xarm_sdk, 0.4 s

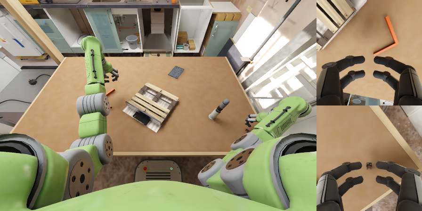R 355 -602 812, 3 -4 -100, -69 -73 1, 28, tips 18 -22 130, 18 22 131, -18 22 130, -18 -22 131. L 653 325 926, 12 2 -99, -28 96 -1, 17, tips 18 17 131, 18 -17 131, -18 -17 131, -18 17 131. Base. Head 0 58. Camera 103 -1 1470, 53 0 -85, 0 -100 0
right.set_servo_cartesian([355.1, -602.2, 811.6, 179.5, -2.8, -43.3])
right.set_gripper_position(190)
right.move_thumb(18.4, -22.4, 130.4)
right.move_index(18.4, 21.8, 130.8)
right.move_middle(-18.4, 22.3, 130.2)
right.move_ring(-18.4, -21.8, 130.7)
left.set_servo_cartesian([652.7, 325.1, 925.7, -179.2, 7.0, -163.4])
left.set_gripper_position(118)
left.move_thumb(18.4, 16.6, 130.5)
left.move_index(18.4, -16.9, 130.7)
left.move_middle(-18.4, -16.7, 130.8)
left.move_ring(-18.4, 16.9, 130.7)
base.move(0.0, 0.0, 0.0)
head.move(0.0, 57.9)

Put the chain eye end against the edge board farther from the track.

right.set_servo_cartesian([355.6, -602.0, 807.0, 179.9, -3.0, -45.5])
right.move_thumb(18.4, -22.8, 130.4)
right.move_index(18.4, 21.9, 130.6)
right.move_middle(-18.4, 21.7, 130.6)
right.move_ring(-18.4, -21.7, 130.7)
left.set_servo_cartesian([652.8, 325.1, 925.5, -179.1, 6.9, -163.4])
left.set_gripper_position(121)
left.move_thumb(18.4, 16.7, 130.5)
left.move_index(18.4, -17.3, 130.9)
left.move_middle(-18.4, -16.9, 130.9)
left.move_ring(-18.4, 17.2, 130.8)
base.move(0.1, 0.1, 0.0)
